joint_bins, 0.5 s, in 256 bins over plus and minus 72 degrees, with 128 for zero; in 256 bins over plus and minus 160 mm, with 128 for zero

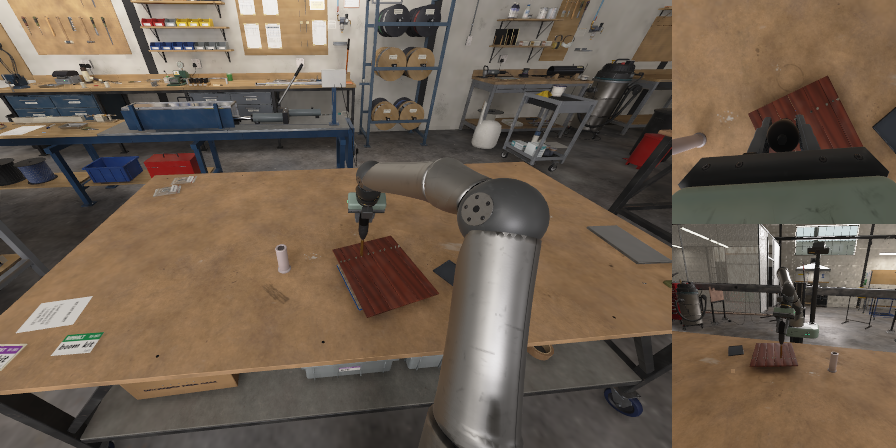R joints 29 37 43 85 -41 47 33, 699 -16 965, 42 -5 -90, -11 -99 1, 33. Torso joints 429. Base. Camera 19 142 1455, 80 -7 -60, -9 -100 0

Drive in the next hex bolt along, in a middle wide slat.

128 128 128 128 128 128 128 3 128 128 128 128
